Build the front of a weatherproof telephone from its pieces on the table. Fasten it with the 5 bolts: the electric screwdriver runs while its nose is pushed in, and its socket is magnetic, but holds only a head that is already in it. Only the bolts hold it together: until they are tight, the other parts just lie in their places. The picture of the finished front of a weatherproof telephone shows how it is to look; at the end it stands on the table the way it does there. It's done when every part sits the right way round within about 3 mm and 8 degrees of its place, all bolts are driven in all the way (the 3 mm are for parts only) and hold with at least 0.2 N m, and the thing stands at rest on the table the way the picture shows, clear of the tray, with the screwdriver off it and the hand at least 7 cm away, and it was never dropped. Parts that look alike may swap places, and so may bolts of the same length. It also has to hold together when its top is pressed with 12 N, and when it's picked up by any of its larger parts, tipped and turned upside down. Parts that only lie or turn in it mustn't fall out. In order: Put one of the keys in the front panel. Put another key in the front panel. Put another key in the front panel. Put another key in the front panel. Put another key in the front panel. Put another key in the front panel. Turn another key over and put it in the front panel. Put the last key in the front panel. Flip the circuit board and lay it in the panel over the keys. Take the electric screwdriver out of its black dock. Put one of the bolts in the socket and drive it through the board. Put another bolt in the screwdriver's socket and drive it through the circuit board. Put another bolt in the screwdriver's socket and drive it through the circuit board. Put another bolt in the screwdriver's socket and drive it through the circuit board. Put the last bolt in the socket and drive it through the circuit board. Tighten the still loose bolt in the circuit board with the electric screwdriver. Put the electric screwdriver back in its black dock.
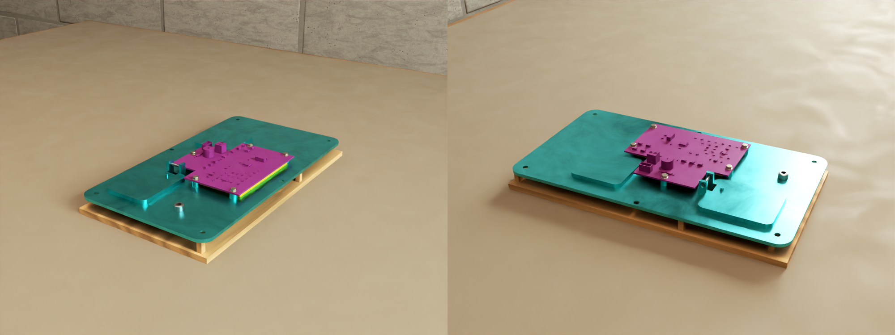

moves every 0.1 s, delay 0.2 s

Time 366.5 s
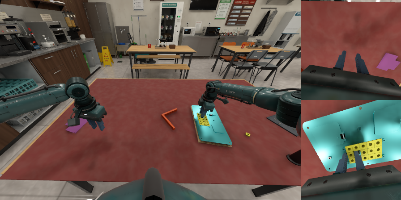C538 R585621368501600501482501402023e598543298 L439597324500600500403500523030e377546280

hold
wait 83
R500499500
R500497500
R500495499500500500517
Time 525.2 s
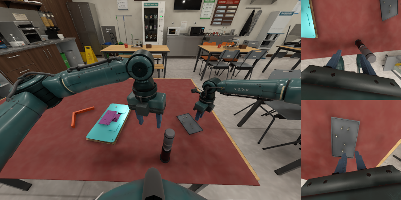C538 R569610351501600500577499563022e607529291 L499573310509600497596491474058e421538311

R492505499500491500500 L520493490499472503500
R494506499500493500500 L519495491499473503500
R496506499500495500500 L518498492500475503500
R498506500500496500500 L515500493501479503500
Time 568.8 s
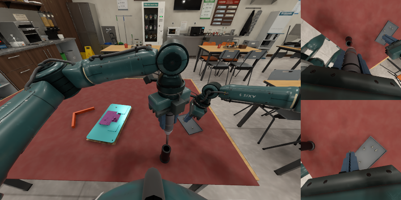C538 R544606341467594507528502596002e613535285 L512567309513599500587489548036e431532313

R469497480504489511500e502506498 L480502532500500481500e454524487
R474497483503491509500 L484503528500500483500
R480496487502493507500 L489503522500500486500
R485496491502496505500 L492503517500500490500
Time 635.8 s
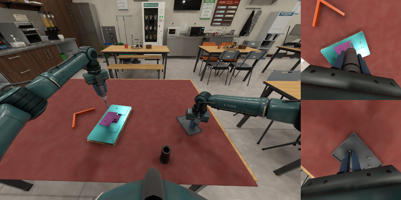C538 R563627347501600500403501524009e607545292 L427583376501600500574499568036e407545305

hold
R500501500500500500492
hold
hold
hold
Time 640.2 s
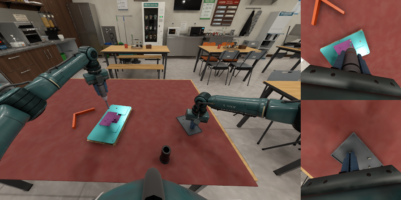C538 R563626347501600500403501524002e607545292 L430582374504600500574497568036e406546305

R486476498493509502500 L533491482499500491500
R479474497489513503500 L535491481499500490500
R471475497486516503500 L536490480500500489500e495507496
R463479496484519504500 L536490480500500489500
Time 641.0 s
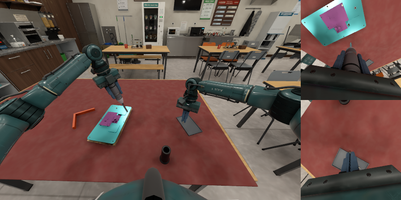C538 R544610345488595473418506557002e594543301 L457576359530595500570478568036e403553302

R451498497484521505500 L535490482500500490500
R455497498485518505500 L533492484500501491500e504506501
R461496500488515504500e475507506 L529495487500501492500
R469496500491511502500 L522497489500500494500
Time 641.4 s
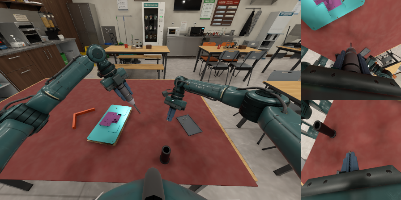C538 R522608344470584455440520577002e579548307 L473572351545589499566468568036e405557302

R478495500494508501500 L515498491500500496500
R488495500497504501500 L509501494500500497500
R495496501499502501500 L505501498
L501500500
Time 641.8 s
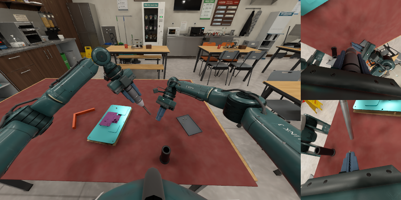C538 R507605344458575450454530584002e569551309 L484571345553585499563462568036e406560302

R500499500
hold
hold
hold
hold
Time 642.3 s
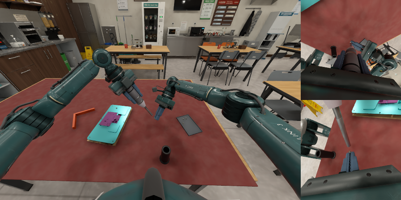C538 R506605344457575450455530584002e569550309 L485571345554584499562461568036e406560302

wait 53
R499499500
R498498500
R497496501
R496494502501499500500
R495493502
R495493501
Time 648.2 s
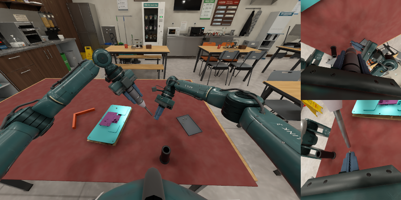C538 R505603345457575450455530584002e568550309 L485571345554584499562461568036e406560302

R496493500
R497495500
R498497500499500502500
R499498500498501503500
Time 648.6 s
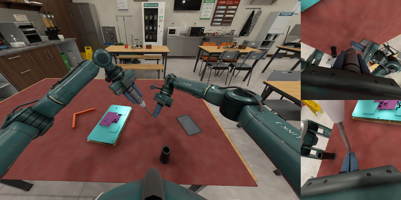C538 R504601345457575450454530584002e567549309 L485571345554584499562461568036e406560302

R499498500497502505500
R498498500496503507500
R498499500496503508500 L501500499501503500500
R498499499497502507500 L501500499506510500500
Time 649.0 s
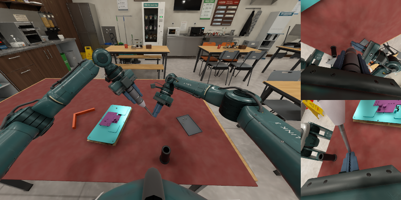C538 R503600345453572449454530584002e567550309 L485571345554584499562461568036e406560302

R499498500497501505500 L501501499511519499500
L500501499517528499500
L500501499521534500500
L500501499523538500500
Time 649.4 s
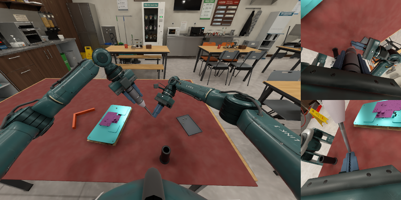C538 R503600345445564446454530583002e567553309 L484571345554584499574453548036e406561302

L501501499524539500500
L501501498523539500500
L501501498521534500500
L501501498515526500500
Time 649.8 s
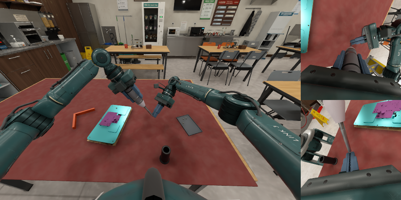C538 R503600345445564446454530583002e567553309 L484571345554584499584446491036e406561302

L501501499509517500500
L501501499504508500500
hold
hold
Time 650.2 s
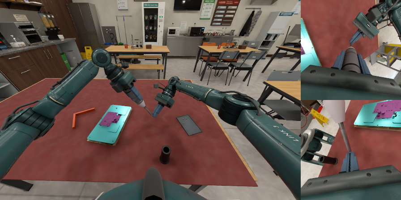C538 R503600345445564446454530583002e567553309 L484571345554584499571455446036e406561302

hold
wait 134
L501501499498499500500
L501501498495494500500
L501501498492488500500
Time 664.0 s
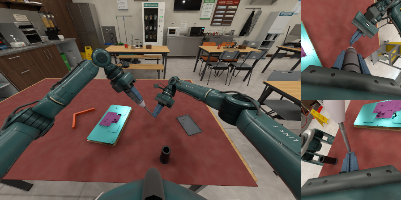C538 R503600345445564446454530583002e567553309 L484571345554584499571454446036e406561302

L501501498488483500500
L501501499485478500500
L501501499483475500500
L501501499483474500500
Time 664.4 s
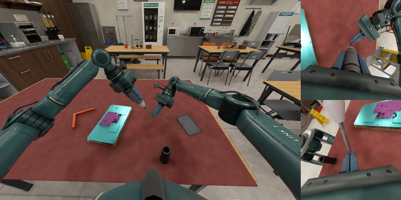C538 R503600345445564446454530583001e567553309 L484571345554584499580449468036e406561302

L501501498482474500500e499498500
L501501498482474500500
R499499500 L501501499482474500500
L501501499483474500500
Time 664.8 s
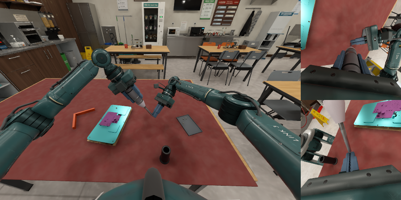C538 R503600345445564446454530583002e567553309 L484571345554584499583447520036e406561302

R500499500500501501500 L502500499484476500500
L501500499486479500500
L501500499489484500500
L501500499492489500500
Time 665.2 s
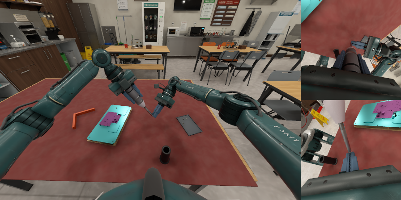C538 R503600345444564447454530584002e568553309 L484571345554584499571456555036e406561302

hold
hold
hold
R499499501
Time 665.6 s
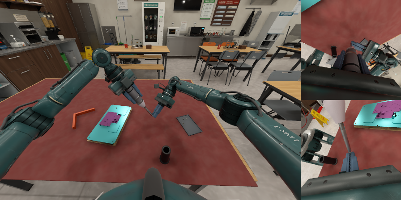C538 R503600345444564446454530584002e568553309 L484571345554584499562461568036e406561302

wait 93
R500499500
R501500500500500500500
R503503500501499498500
R506507501504498494500
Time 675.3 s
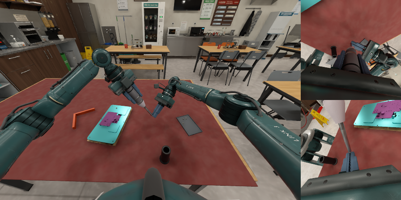C538 R503600345444564446454530584002e568553309 L484571345554584499562461568036e406561302

R508509501505497491500
R507507501505497491500
R504506500504497493500
R502503500502498496500
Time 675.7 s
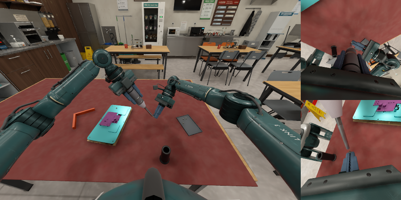C538 R505603345453571448454530584002e568552309 L485571344554584498563462568036e406561302

hold
hold
hold
hold
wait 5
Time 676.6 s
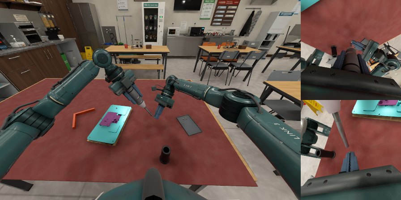C538 R506604346457575449454530583002e567550309 L485571344554584498563462568036e406561302

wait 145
R499499499
R498497499
R496495499
R495493498499500500500
R496493498
R497494500
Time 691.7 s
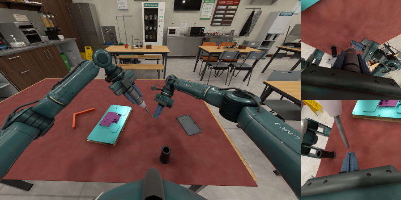C538 R505602345457575449454530583002e567549309 L485571344554584498563462568036e406561302

R498496500499501502500
R499497500498502503500
R500498499497502505500
R499499499496503508500
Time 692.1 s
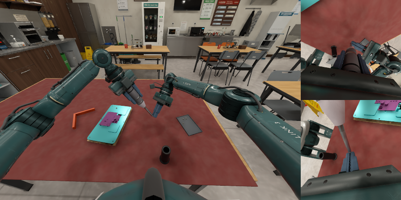C538 R504600345456573448454531583002e567549309 L485571345554584498563461568036e406561302

R498499499496503508500 L499500500503504500500
R499499500496502507500 L500500500507511500500
R499499500 L500500500513521500500
R499499500499501502500 L500501500520531500500
